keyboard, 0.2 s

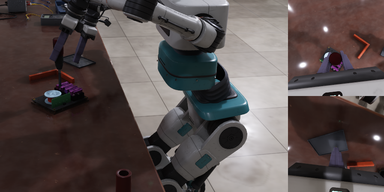R -270 735 1948, -33 94 -12, 37 1 -93, 0. L -297 588 1597, -43 90 2, 4 0 100, 37. Base. Camera 758, 2 42 91, 100 -4 0

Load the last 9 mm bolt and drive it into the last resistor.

R> r3 z14 L> s3 x12
